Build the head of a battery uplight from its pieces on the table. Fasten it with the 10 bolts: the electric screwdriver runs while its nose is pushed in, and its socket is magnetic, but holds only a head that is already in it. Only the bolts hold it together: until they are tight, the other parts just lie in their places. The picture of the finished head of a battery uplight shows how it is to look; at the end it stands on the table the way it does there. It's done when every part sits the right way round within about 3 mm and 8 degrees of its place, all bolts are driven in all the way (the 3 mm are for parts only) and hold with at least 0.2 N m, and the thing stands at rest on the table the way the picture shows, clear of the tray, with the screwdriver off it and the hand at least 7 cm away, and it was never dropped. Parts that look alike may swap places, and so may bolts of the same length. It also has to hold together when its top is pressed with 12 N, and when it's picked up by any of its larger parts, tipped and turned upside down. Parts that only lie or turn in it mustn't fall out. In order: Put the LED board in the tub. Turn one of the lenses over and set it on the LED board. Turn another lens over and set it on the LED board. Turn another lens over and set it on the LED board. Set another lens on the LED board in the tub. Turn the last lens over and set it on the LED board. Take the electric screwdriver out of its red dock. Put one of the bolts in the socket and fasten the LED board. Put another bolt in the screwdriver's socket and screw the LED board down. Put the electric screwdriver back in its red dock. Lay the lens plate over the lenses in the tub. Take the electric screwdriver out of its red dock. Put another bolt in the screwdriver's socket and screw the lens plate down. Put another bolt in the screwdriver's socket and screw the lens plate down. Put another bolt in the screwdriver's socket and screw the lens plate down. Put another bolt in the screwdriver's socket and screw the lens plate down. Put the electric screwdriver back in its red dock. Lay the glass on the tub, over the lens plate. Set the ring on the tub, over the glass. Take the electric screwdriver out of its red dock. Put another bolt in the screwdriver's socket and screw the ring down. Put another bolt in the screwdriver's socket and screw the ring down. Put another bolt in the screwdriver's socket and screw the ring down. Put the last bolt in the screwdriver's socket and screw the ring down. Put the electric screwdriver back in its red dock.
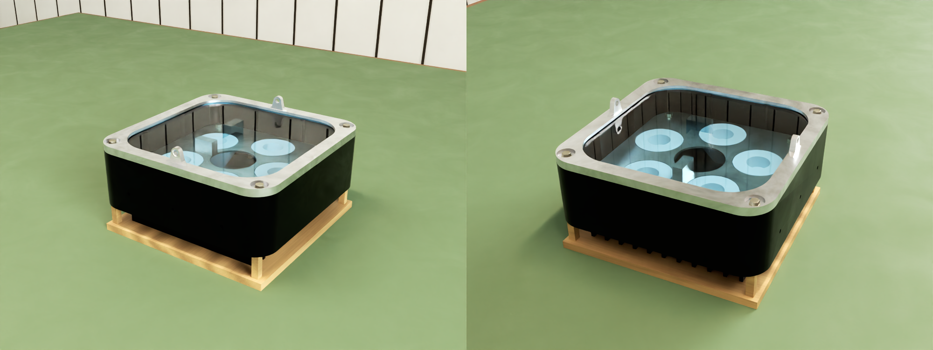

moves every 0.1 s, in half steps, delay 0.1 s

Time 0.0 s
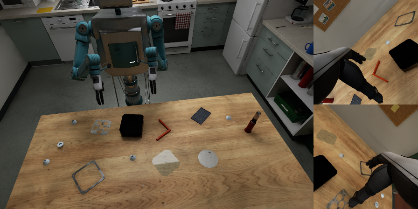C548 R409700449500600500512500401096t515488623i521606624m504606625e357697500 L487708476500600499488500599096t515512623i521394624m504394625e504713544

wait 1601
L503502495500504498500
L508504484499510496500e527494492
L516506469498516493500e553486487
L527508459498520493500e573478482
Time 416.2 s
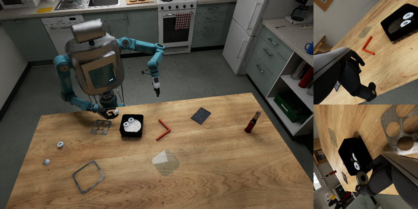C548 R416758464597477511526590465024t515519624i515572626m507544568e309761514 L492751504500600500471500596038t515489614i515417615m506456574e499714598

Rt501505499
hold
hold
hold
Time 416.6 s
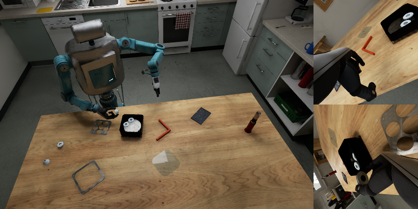C548 R416758464597477511526590465024t515519624i515572625m507544568e309761514 L492751504500600500471500596038t515489614i515417615m506456574e498714598

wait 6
R502494499
R505486495
R509474490
R514464487
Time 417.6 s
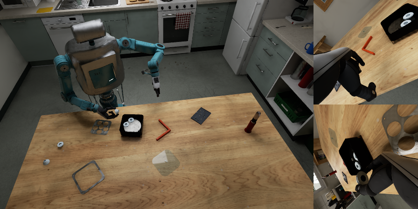C548 R417757464597477511526590465024t515519624i515572625m507544568e310761514 L492751504500600500471500596038t515489614i515417615m506456574e498714598

R516458486
R517456484
R515456483
R513456483
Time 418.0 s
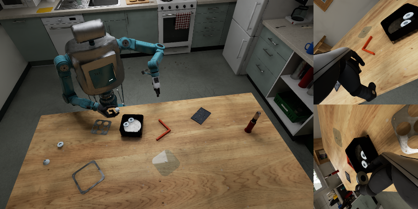C548 R420748461597477511526590465024t515519624i515572625m507544568e315762509 L492751504500600500471500596038t515489614i515417615m506456574e498714598

R513456483
R514458485498498500500
R512466485494492500500
R510478486492484500500
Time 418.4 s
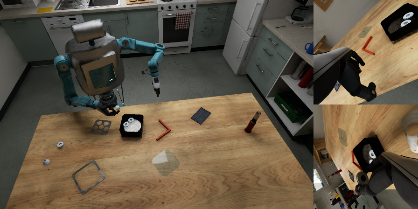C548 R423739457597477512526590465024t515519624i515572625m507544568e321761502 L492751504500600500471500596038t515489614i515417615m506456574e498714598

R507488487487476501500
R507496489484472500500t500504500
R505500489481470501500
R505500489481470501500
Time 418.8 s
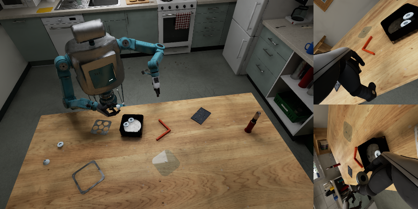C548 R425736455593479529532587461024t515519624i515572625m507544568e321758491 L492751504500600500471500596038t515489614i515417615m506456574e498714598

R505498489481470501500
R506498491479470501500
R506496491479470501500
R507496489479472501500
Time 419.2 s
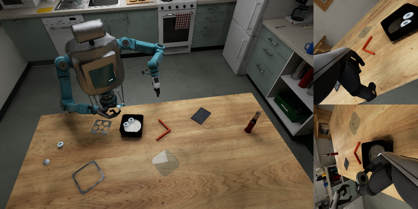C548 R426736454584486552540581457024t515519624i515572625m507544568e322753480 L492751504500600500471500596038t515489614i515417615m506456574e498714598

R509498490479472503500
R508498492479472503500
R508496492479474503500
R508496492477474500500t500505499
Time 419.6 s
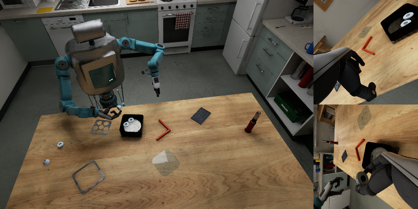C548 R427736453571497570549574454024t515519624i515572625m507544568e327747471 L492751504500600500471500596038t515489614i515417615m506456574e498714598

R508496492477474500500
R508498492477474502500
R508496494477476502500
R508496494477476502500
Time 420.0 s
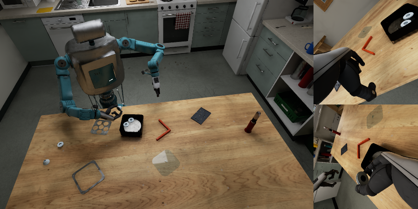C548 R428736451556511582557567453024t515519624i515572625m507544568e333741465 L492751504500600500471500596038t515489614i515417615m506456574e498714598

R508496494475476502500
R510498494475476502500
R510498494475476502500
R508496494475478500500
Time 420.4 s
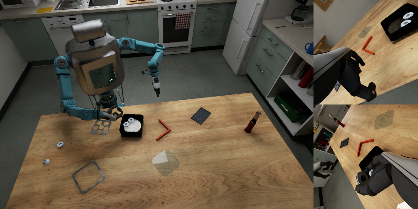C548 R429736450539527588565559452024t515519624i515572625m507544568e339734460 L492751504500600500471500596038t515489614i515417615m506456574e498714598

R507496496475478500500
R509496496473478499500
R509496496473480499500
R509496496473480501500
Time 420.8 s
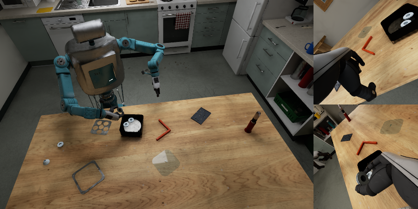C548 R430735449524544586573550454024t515519624i515572625m507544568e344728456 L492751504500600500471500596038t515489614i515417615m506456574e498714598

R507496496473480501500
R507496496473480499500
R507496496474482497500
R507496498474482497500
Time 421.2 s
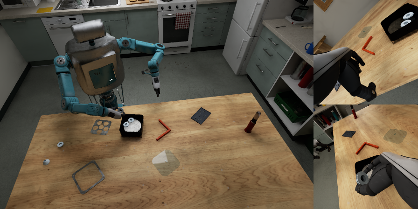C548 R431735448511561578580541456024t515519624i515572625m507544568e348722454 L492751504500600500471500596038t515489614i515417615m506456574e498714598

R507496498472482497500
R505498497471484499500
R505496497471484499500
R506496500472484497500
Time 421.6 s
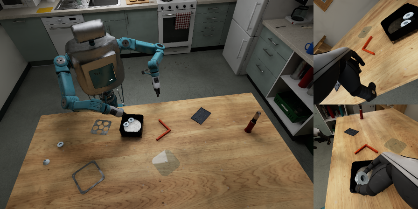C548 R432735446503576565586531460024t515519624i515572625m507544568e350719453 L492751504500600500471500596038t515489614i515417615m506456574e498714598

R506496500472486495500
R506498500472486495500
R504498499472486497500
R504498499472488497500
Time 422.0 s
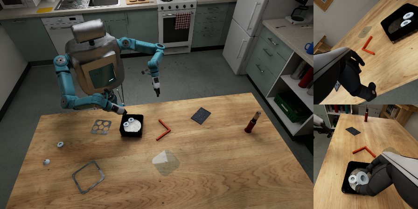C548 R433735445499588547591521465024t515519624i515572625m507544568e350717453 L492751504500600500471500596038t515489614i515417615m506456574e498714598

R504498499472488495500
R504498499472488495500
R504498499472488495500
R504498501473490493500
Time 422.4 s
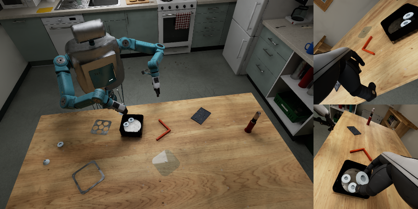C548 R434735444497596527595511470024t515519624i515572625m507544568e349717452 L492751504500600500471500596038t515489614i515417615m506456574e498714598

R504500501473490493500
R504504499475492494500
R506514493479494495500
R509524490486496497500
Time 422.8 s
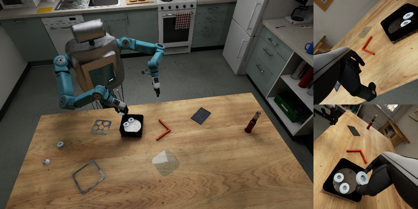C548 R435735443501600507597501476024t515519624i515572625m507544568e347718452 L492751504500600500471500596038t515489614i515417615m506456574e498714598

R514534487492498498500
R516540486
R515542483
R513542483
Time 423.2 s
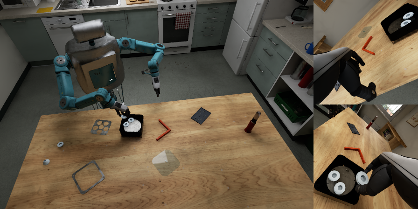C548 R438742440502600500597498478024t515519624i515572625m507544568e347721453 L492751504500600500471500596038t515489614i515417615m506456574e498714598

R515542481
R517544482
R514544485
R511544488
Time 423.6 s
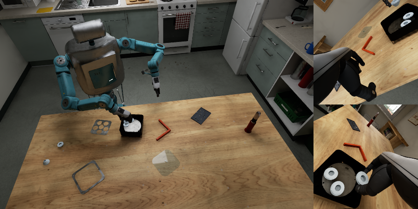C548 R441752436502600500597498478024t515519624i515572625m507544568e349723455 L492751504500600500471500596038t515489614i515417615m506456574e498714598

R506546493
R503550497
R500542500
R500526500
